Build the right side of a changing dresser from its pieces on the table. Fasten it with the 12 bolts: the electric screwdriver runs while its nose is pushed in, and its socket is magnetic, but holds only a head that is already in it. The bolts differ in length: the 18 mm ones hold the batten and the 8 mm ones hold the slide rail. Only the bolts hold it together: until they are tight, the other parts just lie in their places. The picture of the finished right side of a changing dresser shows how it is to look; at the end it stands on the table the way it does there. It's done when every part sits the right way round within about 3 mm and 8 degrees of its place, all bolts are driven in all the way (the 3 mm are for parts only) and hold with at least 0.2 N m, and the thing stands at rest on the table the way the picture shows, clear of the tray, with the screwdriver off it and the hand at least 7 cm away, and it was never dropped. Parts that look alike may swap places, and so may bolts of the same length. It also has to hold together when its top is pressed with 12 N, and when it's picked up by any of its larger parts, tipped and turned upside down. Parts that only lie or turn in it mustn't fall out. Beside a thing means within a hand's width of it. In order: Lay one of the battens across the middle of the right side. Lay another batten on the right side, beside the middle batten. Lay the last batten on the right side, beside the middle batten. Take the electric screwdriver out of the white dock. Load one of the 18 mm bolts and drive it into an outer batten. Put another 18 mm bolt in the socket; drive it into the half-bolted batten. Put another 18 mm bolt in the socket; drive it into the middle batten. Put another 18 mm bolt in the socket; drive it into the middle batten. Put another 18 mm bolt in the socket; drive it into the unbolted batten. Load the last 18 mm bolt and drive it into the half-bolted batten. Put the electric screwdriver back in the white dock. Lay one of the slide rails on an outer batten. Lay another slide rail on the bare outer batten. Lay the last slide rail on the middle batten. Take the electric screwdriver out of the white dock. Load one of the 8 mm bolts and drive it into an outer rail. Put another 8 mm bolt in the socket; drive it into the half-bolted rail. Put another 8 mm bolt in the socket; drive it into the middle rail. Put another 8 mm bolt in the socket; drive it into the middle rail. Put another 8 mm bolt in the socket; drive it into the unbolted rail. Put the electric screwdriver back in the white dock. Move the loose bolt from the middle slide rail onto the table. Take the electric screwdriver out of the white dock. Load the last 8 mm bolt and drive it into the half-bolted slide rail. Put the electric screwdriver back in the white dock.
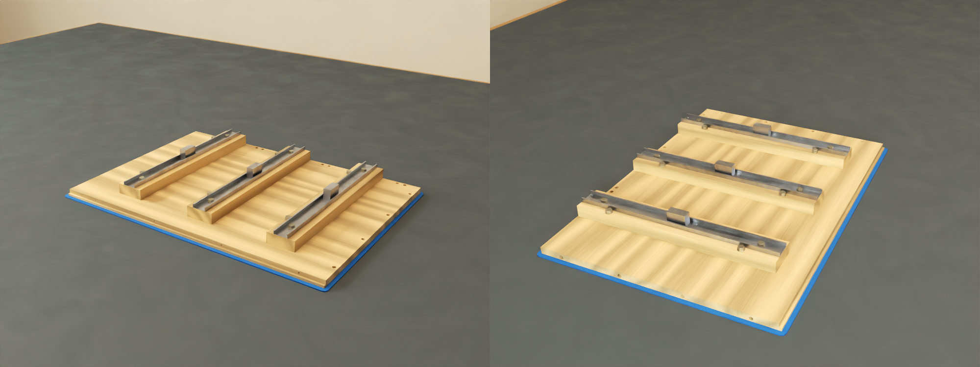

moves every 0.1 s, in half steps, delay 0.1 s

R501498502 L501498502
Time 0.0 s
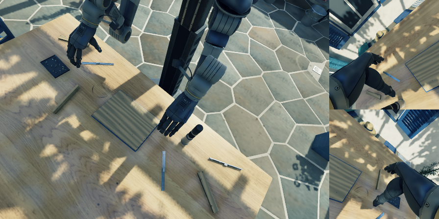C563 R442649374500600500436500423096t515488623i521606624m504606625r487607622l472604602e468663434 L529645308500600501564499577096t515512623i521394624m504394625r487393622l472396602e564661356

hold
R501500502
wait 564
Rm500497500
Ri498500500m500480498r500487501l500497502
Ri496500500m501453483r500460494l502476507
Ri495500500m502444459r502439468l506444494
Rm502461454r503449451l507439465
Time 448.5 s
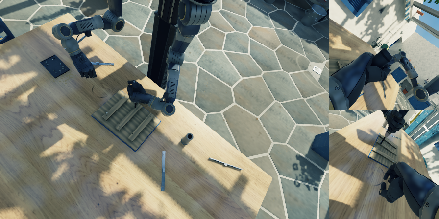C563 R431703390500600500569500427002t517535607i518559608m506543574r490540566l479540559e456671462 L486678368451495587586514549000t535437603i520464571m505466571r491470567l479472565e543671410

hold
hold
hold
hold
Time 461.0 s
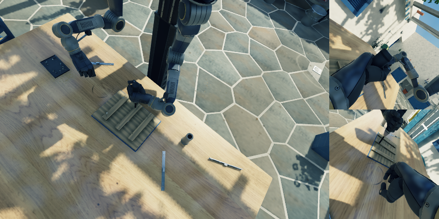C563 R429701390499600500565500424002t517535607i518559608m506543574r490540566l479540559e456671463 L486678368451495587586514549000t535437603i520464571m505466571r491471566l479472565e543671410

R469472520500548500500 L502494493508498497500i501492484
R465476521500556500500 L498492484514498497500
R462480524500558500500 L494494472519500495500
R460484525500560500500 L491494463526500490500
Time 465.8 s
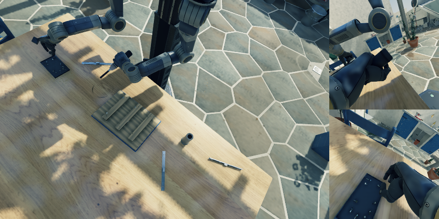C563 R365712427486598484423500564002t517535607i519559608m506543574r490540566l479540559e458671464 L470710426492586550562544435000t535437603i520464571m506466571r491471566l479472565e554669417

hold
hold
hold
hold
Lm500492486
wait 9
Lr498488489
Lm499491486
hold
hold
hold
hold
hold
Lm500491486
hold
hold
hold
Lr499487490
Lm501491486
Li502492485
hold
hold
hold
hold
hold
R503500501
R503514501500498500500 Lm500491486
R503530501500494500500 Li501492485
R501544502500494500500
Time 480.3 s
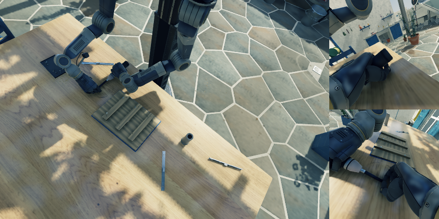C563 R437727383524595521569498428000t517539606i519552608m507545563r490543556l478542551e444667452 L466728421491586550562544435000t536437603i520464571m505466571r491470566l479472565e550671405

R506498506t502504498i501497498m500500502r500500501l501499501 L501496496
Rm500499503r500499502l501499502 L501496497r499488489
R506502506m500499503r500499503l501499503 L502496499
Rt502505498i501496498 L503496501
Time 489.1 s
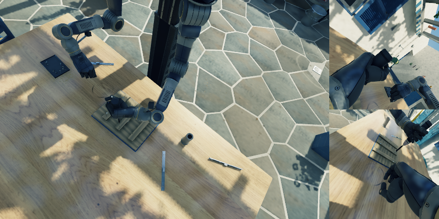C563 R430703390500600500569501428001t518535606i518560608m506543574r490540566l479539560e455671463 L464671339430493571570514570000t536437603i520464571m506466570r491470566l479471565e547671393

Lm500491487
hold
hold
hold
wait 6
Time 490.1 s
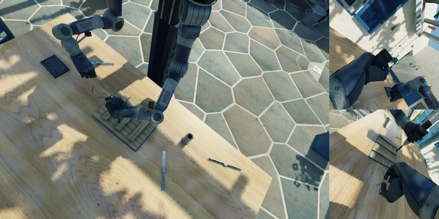C563 R430703390500600500569501428001t518535606i518560608m506543574r490540566l479539560e455671463 L464671339430493571570514570000t536437603i520464571m505466571r491470566l479471565e547671393

hold
Li502492484
hold
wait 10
Li501492485
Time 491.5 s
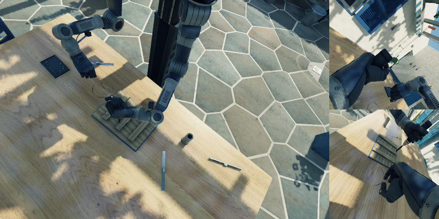C563 R430703390500600500569501428001t518535606i518560608m506543574r490540566l479539560e455671463 L464671339430493571570514570000t536437603i520464571m505466571r491470566l479471565e547671393

hold
hold
hold
hold
hold
Lr499488491
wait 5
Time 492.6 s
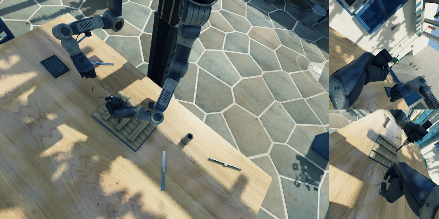C563 R430703390500600500569501428001t518535606i518560608m506543574r490540566l479539560e455671463 L464671339430493571570514570000t536437603i520464571m505466571r491470566l479471565e547671393

Lr499488490
hold
hold
hold
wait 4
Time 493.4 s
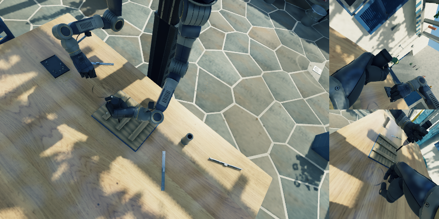C563 R430703390500600500569501428001t518535606i518560608m506543574r490540566l479539560e455671463 L464671339430493571570514570000t536437603i520464571m505466571r491470566l479471565e547671393

hold
Lr498488490
hold
L499500503
L499504504
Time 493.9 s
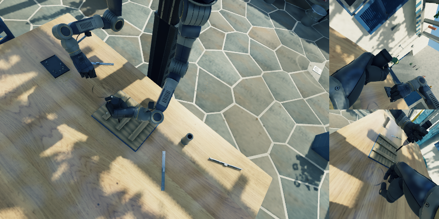C563 R430703390500600500569501428001t518535606i518560608m506543574r490540566l479539560e455671463 L464671339430493571570514570000t536437603i520464571m505466571r491470566l479471565e547671393

L499504504i502492484
L499504503
L499504503
L501504502
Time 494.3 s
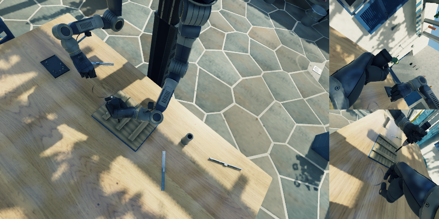C563 R430703390500600500569501428001t518535606i518560608m506543574r490540566l479539560e455671463 L463673340430493571570514570000t536437603i520464571m505466571r491470566l479471565e547671393

L501504502
L501506502
hold
L501504502
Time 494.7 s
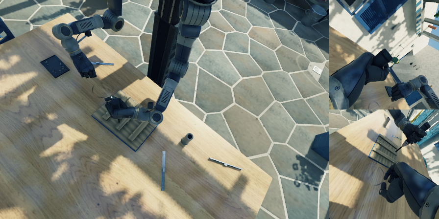C563 R430703390500600500569500428001t518535606i518560608m506543574r490540566l479539560e455671463 L463673340430494571570514570000t536437603i520464571m505466571r491470566l479471565e547671392

L501506502
hold
L502500499
L503500501
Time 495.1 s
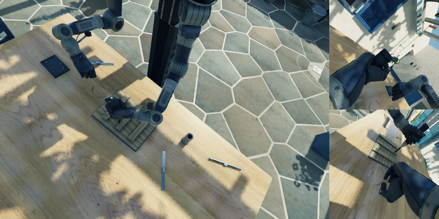C563 R430703389500600500569501428001t518535606i518560608m506543574r490540566l479539560e455671463 L463675340430494571570513570000t536437603i520464571m505466571r491470566l479471565e547671392

Lr499488489
Li501492484
hold
hold
hold
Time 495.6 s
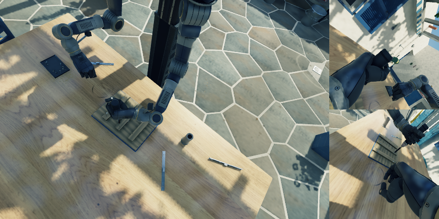C563 R430703390500600500569501428001t518535606i518560608m506543574r490540566l479539560e455671463 L463675340430494571570513570000t536437603i520464571m505466571r491470566l479471565e547671392

L501498502
L501502502r499488490
L501504502
L501506502
L501508502
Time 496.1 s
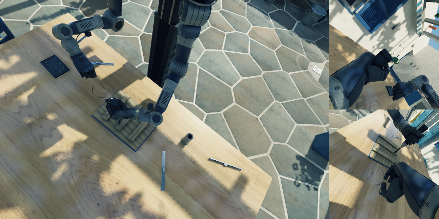C563 R430703390500600500569501428001t518535606i518560608m506543574r490540566l479539560e455671463 L463676340430494571570513570000t536437603i520464571m505466571r491470566l479471565e547671392

L503510501
L502508499
hold
L502506499
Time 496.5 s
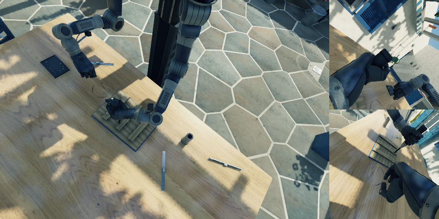C563 R430703390500600500569500428001t518535606i518560608m506543574r490540566l479539560e455671463 L463677340430494571570514570000t536437603i520464571m505466571r491470566l479471565e547671392

hold
L502506499
hold
Lr498488490
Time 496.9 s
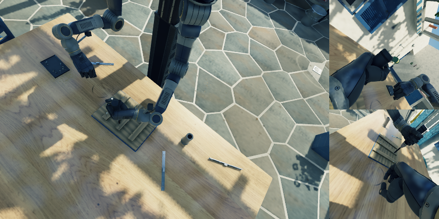C563 R430703390500600500569500428001t518535606i518560608m506543574r490540566l479539560e455671463 L463677340430494571570514570000t536437603i520464571m506466571r491470566l479471565e547671392

L502506499
hold
hold
hold
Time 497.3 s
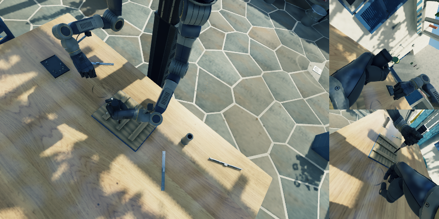C563 R430703390500600500569500428001t518535606i518560608m506543574r490540566l479539560e455671463 L463677340430494571570513570000t536437603i520464571m505466571r491470566l479471565e547671391

hold
L502506499
hold
hold
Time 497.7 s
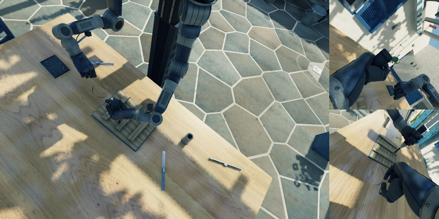C563 R430703390500600500569500428001t518535606i518560608m506543574r490540566l479539560e455671463 L463677340430494571570513570000t536437603i520464571m505466571r491470566l479471565e547671391

L503506501
hold
L502506499i502492485
hold
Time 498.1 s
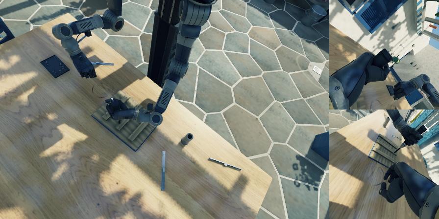C563 R430703390500600500569500428001t518535606i518560608m506543574r490540566l479539560e455671463 L463677340430495571570514570000t536437603i520464571m505466571r491470566l479471565e547671392

hold
hold
Lr499488489
hold
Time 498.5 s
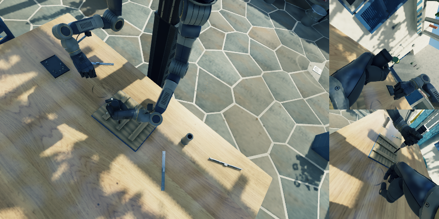C563 R430703390500600500569500428001t518535606i518560608m506543574r490540566l479539560e455671463 L463677340430494571570513570000t536437603i520464571m506466571r491470566l479471565e547671391

L503506501
hold
L502506499i501492485
L502506499
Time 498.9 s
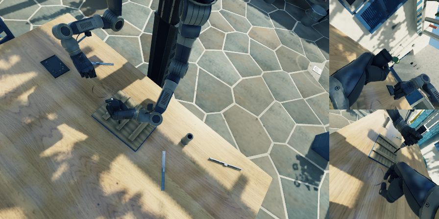C563 R430703390500600500569500428001t518535606i518560608m506543574r490540566l479539560e455671463 L463677340430495571570514570000t536437603i520464571m506466571r491470566l479471565e547671391

hold
L502506499
hold
L502506499
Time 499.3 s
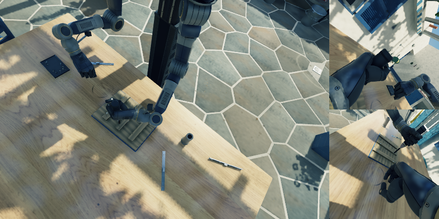C563 R430703390500600500569500428001t518535606i518560608m506543574r490540566l479539560e455671463 L463678340430494571570514570000t536437603i520464571m506466571r491470566l479471565e547671391

Lr498488490
hold
hold
L502506499
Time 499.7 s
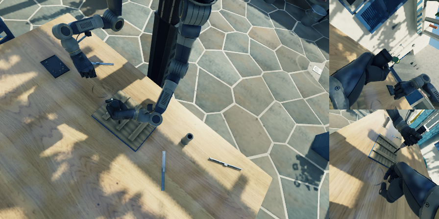C563 R430703390500600500569500428001t518535606i518560608m506543574r490540566l479539560e455671463 L463678340430494571570513570000t536437603i520464571m506466571r491470566l479471565e547671391

Ll499488483
L503506501
hold
hold
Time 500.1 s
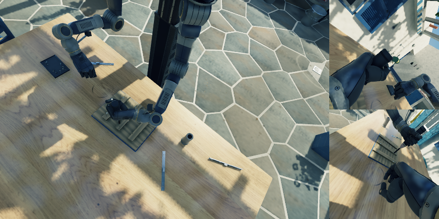C563 R430703390500600500569500428001t518535606i518560608m506543574r490540566l479539560e455671463 L463678340430495571570513570000t536437603i520464571m506466571r491470566l479471565e547671391

L502506499
hold
L502506499
hold
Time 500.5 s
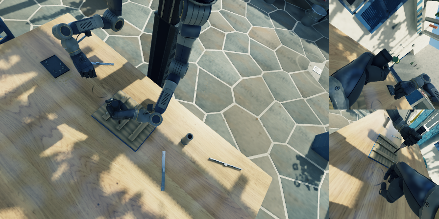C563 R430703390500600500569500428001t518535606i518560608m506543574r490540566l479539560e455671463 L463678340430495571570513570000t536437603i520464571m506466571r491470566l479471565e547671391

Ll499488482
hold
hold
hold
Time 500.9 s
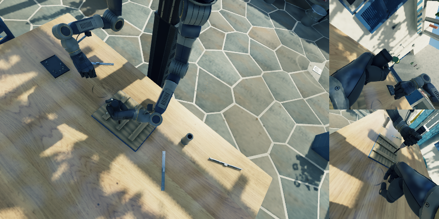C563 R430703390500600500569500428001t518535606i518560608m506543574r490540566l479539560e455671463 L463678340430495571570513570000t536437603i520464571m506466571r491470566l479471565e547671391

Li501492484
Lr499488489
L503506501
L503506501
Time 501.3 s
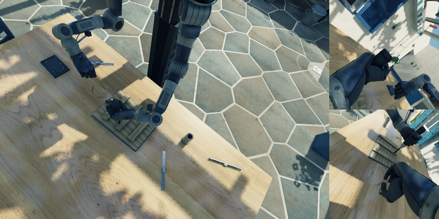C563 R430703390500600500569500428001t518535606i518560608m506543574r490540566l479539560e455671463 L463678340429494570569513571000t536437603i520465571m505465571r491470566l479471565e547671391

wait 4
Li501492485
hold
hold
Lm500492486l499488481
hold
hold
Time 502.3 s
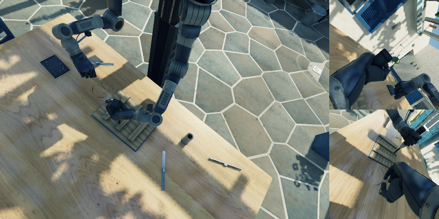C563 R430703390500600500569500428001t518535606i518560608m506543574r490540566l479539560e455671463 L463678340430495571570514570000t536437603i520465571m505465571r491470566l479471565e547671391

hold
Lr498489489
Li502492485
hold
hold
hold
hold
hold
hold
hold
hold
Li501492485r499488489
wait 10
Lr498488490
hold
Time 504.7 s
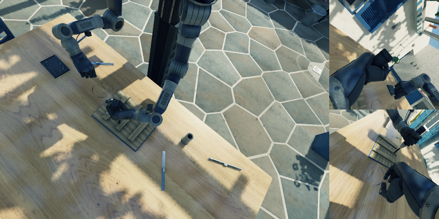C563 R430703390500600500569500428001t518535606i518560608m506543574r490540566l479539560e455671463 L463678340430495571570514570000t536437603i520464571m505466571r491470566l479471565e547671391

hold
hold
hold
hold
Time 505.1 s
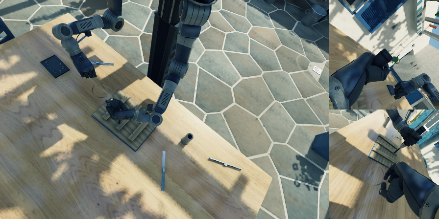C563 R430703390500600500569500428001t518535606i518560608m506543574r490540566l479539560e455671463 L463678340430495571570514570000t536437603i520464571m505466571r491470566l479471565e547671391

hold
hold
hold
Lr499488489
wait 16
Lr498488490
hold
hold
hold
hold
hold
Li502492485
hold
hold
hold
Lm500492486
Lr499488489
hold
hold
hold
hold
Li501492485
hold
hold
hold
hold
hold
hold
hold
hold
hold
Lr498488490
hold
hold
hold
Ll500488481
hold
hold
Ll499488481
hold
hold
Lr499488490
hold
hold
hold
hold
hold
hold
hold
hold
hold
hold
hold
hold
Lr498488489
hold
Lm500491487
hold
hold
hold
hold
hold
hold
hold
hold
hold
Lr499488490
hold
hold
hold
hold
hold
hold
hold
hold
Ll498488481
R497498503500502500500
R488496507498506501500 L502502499
R471494515499516503500 L502500499
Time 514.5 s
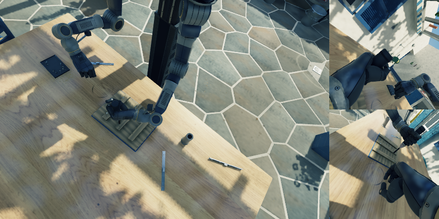C563 R430703390500600500568500427001t518535606i518560608m506543574r490540566l479539560e455671463 L463678340430494571570514570000t536437603i520464571m505466571r491470566l478472565e547671391

R452494521499526504500 L501498497
R436500529498532505500 L501496491504500501500l499488481
R426506535498538505500 L498494482512500498500
R422510537498540507500 L494494472518500496500
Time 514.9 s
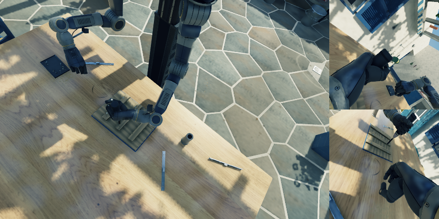C563 R418702395497600499551501414001t518535606i518560608m506543574r490540566l479539560e456671465 L463677339430492571570511571000t536437603i520464571m505466571r491470566l478472565e547671391

R420514537498540507500 L493496462524500496500e505494462
R418520538498542507500 L492498454530500494500
R419524536498542507500 L489502451531500491500r498488489l500488482
R423524534498540507500 L487504453529500492500
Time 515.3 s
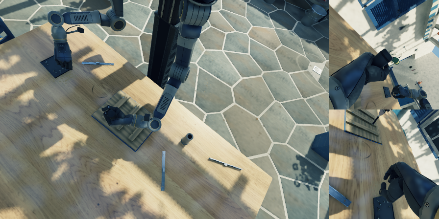C563 R399706403492600500522501402001t518535606i518560608m506543574r490540566l479539560e458671465 L461676329429481568570493571000t536437603i520464571m505466571r491470566l478472565e547670384

R428522530498536507500 L488504455529500492500
R443518525498530505500 L492502460523500494500
R466512517497520503500 L494494470516500496500
R483506511499510503500 L495482481509498497500
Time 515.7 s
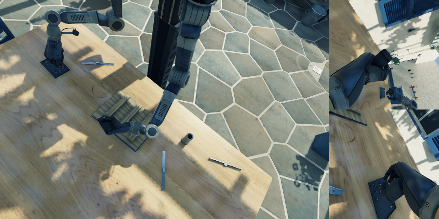C563 R384711409489599500496500400001t518535606i518560608m506543574r490540566l479539560e457671465 L458677319428472563569475567000t536437603i520464571m505466571r491470566l479471565e546667374

L498470490
L501460497497500499500
L501452508492504496500i502492485
L503452520483508493500
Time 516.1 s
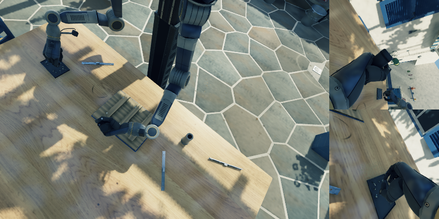C563 R383711410488599501493500400001t518535606i518560608m506543574r490540566l479539560e457671465 L458670317428471563569473567000t536437603i520464571m505466571r491470566l479471565e546666373

L506458534469512490500r499488490
L506468545457518488500
L506480553448522485500e516496492
L508492557445524484500
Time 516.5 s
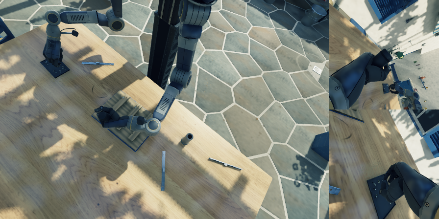C563 R383711410488599501494500400001t518535606i518560608m506543574r490540566l479539560e457671465 L459663326434494575575484565000t536437603i520464571m505466571r491470566l479471565e548667374

L508500559445524484500l499488482
L508506563443524484500
L507512568443524482500
L507516568445524482500
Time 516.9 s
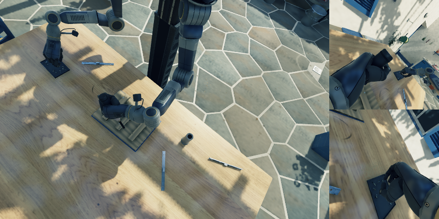C563 R383712410488599501494500400001t518535606i518560608m506543574r490540566l479539560e457671465 L461666339450535579584500554000t536437603i520464571m505466571r491470566l479471565e551667375

L507518568445524484500
L506520570445524484500i501492485
L506524570443524482500
L508528569443524482500
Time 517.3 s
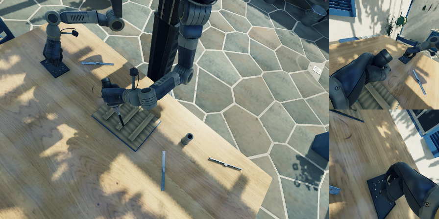C563 R383712410488599501494500400001t518535606i518560608m506543574r490540566l479539560e457671465 L463672353470571564593507536000t536437603i520464571m505466571r491470566l479471565e551669381

L507528572445524484500
L507530572445524484500
L508534574445524484500
L509536573451526488500
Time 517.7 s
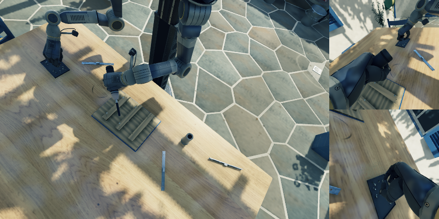C563 R383712410488599501494500400001t518535606i518560608m506543574r490540566l479539560e457671465 L465680366487592536598507518000t536437603i520464571m505466571r491470566l479471565e549671394

L511538571459530493500
L512542568477536502500e481480618
L515544565497546510500
L515544558512550515500
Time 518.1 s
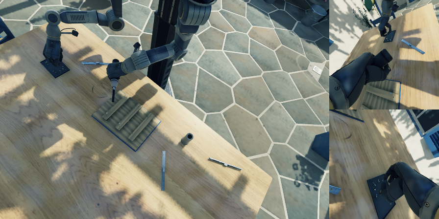C563 R383712410488599501494500400001t518535606i518560608m506543574r490540566l479539560e457671465 L467689381496599511600505493000t536437603i520464571m505466571r491470566l479471565e545669420

L515544552521552518500
L513542548526552520500
L513542547528552520500
L510540545528550518500
